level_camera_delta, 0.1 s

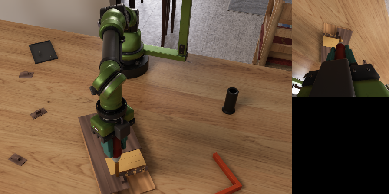R -75 674 542, 0 100 0, -73 0 -68, 32. Camera 856, 0 68 74, 100 -1 0

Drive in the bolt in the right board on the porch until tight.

R500504501500500500469
